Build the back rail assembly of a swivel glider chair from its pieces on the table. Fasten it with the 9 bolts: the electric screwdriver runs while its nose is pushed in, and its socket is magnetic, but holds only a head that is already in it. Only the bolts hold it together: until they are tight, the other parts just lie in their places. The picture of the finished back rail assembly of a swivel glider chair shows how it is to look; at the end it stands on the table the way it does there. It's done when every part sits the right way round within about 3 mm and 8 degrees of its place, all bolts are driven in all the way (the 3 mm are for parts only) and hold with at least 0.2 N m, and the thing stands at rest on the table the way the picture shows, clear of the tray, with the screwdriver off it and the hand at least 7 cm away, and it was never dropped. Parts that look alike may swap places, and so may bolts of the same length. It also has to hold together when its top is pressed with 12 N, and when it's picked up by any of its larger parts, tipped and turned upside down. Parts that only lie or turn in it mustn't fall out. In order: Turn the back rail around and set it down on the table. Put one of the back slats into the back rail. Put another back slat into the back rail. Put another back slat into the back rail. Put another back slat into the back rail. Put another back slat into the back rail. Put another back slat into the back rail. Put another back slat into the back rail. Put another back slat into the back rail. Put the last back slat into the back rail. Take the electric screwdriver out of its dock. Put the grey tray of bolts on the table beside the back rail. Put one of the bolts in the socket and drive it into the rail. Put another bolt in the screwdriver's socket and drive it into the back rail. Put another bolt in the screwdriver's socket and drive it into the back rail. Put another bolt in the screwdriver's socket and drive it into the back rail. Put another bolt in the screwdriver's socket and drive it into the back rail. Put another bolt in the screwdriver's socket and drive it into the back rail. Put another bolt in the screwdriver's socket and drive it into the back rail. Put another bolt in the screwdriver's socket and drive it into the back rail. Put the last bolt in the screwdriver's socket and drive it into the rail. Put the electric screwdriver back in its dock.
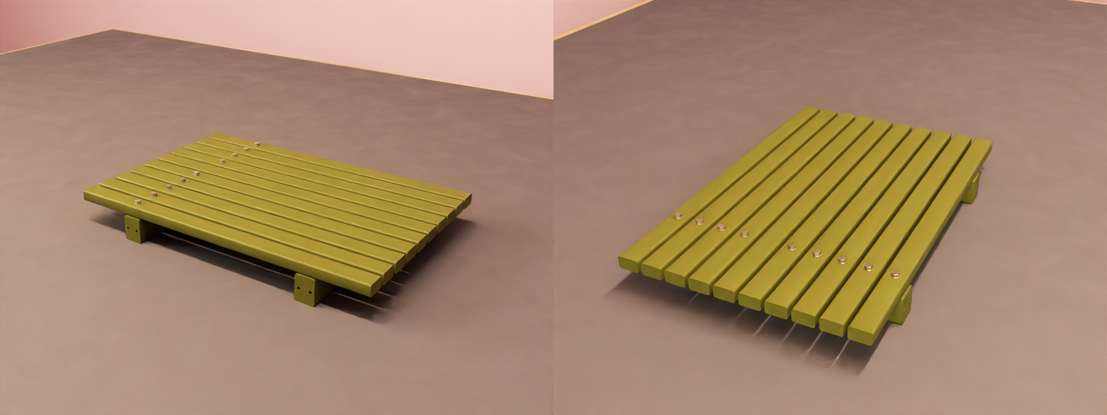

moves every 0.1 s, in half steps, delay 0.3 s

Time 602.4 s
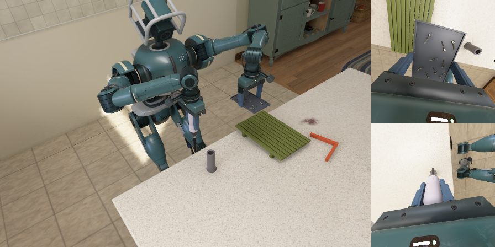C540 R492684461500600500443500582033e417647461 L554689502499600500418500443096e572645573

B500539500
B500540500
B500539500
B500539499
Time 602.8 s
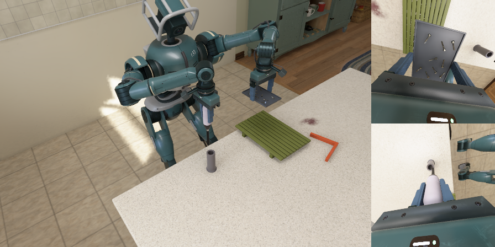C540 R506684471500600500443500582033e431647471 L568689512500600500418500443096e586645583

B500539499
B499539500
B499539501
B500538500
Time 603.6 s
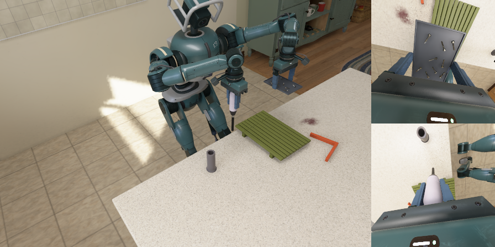C540 R534684490500600500443500582033e460647491 L597689532499600500417500444096e614645603

B500534500
B500532500
B500530500
B500529500
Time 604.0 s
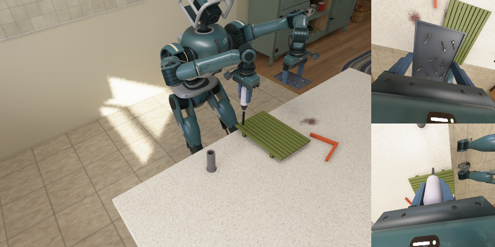C540 R547684499500600500443500582033e473647500 L610689541499600500418500443096e627645612

B500528499
B500526500
B500524500
B500522500
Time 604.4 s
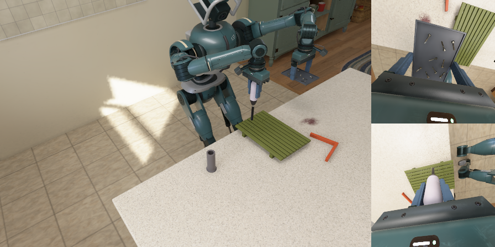C540 R559684507500600500443500582033e484647507 L621689548499600500417500444096e639645620

B500521500
B500519500
B499517500
B499515500
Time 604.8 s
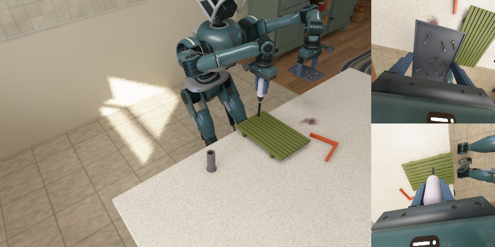C540 R567684513500600500443500582033e493647514 L629689554499600500417500444096e648645626

B500512500
B501510500
B500507500
B500505500
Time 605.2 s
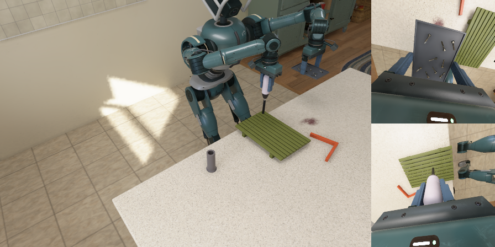C540 R573684517500600500443500582033e500647518 L635689559499600500417499444096e654645630

B500503500
hold
hold
hold
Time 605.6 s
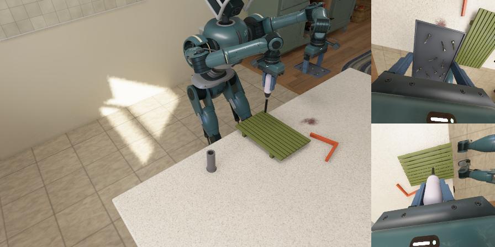C540 R575684519500600500443500582033e502647520 L638689560499600500417500444096e657645632

hold
hold
hold
hold
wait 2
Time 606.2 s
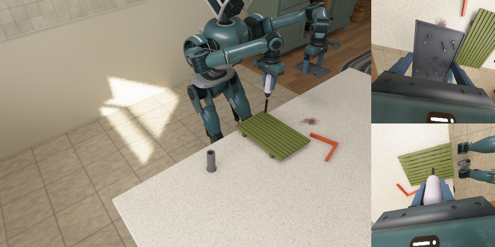C540 R576684519500600500443500582033e503647520 L638689560499600500417500444096e657645632

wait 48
L497502500
L497518500
L495544496
L489568491
L485586490
L485594490
L486594491e501536483
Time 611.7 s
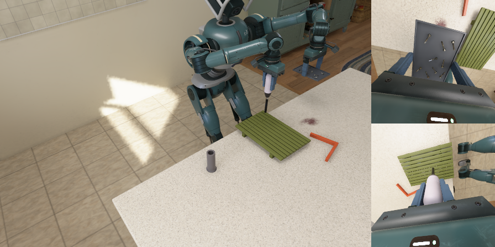C540 R576684519500600500443500582033e503647520 L637695560500600500417499444096e658648632

L485596493
L486594491
L488596493
L491588492e495538478
